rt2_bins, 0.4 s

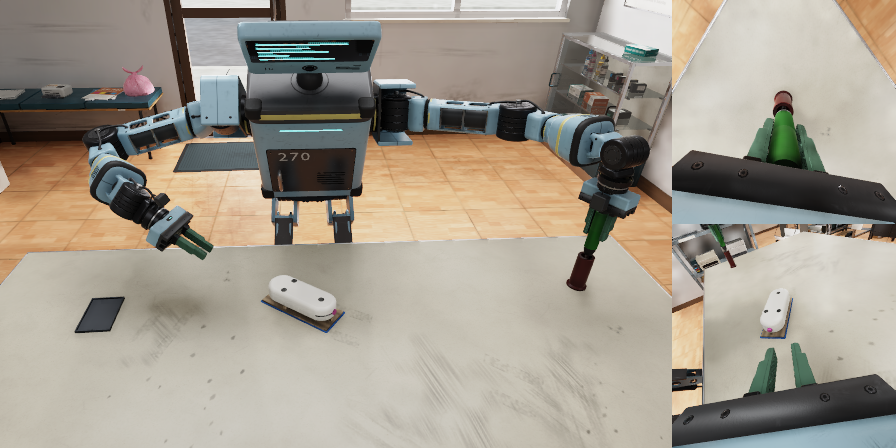R 477 -262 134, 30 81 -50, 94 -34 0, 21. L 495 681 166, -1 1 -100, 87 50 0, 30. Camera 1402 -4 785, -84 5 -54, 6 100 0

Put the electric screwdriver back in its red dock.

0 128 128 128 128 128 128 206 127 127 123 128 128 128 254
